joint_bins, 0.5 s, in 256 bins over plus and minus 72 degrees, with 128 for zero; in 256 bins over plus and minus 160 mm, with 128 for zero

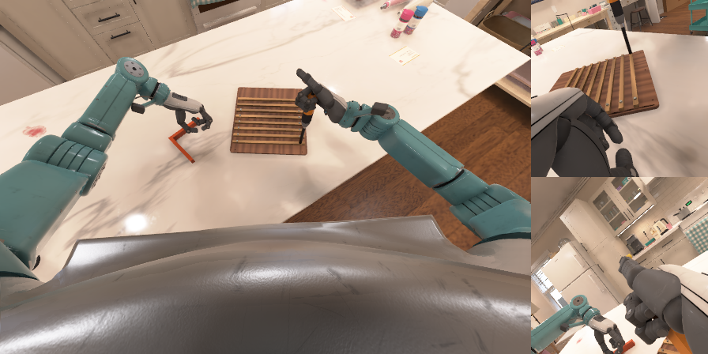R joints 26 45 -36 103 139 -34 -11, 453 -84 210, -25 96 -7, 95 26 15, 0, tips 55 100 78, 22 40 58, 5 35 59. L joints 58 25 -39 51 87 -88 -59, 521 192 45, -36 -12 -93, -26 96 -3, 3, tips 18 -34 106, 19 -60 108, 6 -43 74. Torso joints 280. Base. Head -4 68. Camera 135 -4 549, 37 -3 -93, -7 -100 0

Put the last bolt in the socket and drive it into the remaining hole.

128 128 128 128 128 128 128 0 128 128 128 128 128 128 128 128 128 128 128 128 128 128 128 128 6 128 128 128 128 128 128 128 128 128 128 128 128 128 128 128
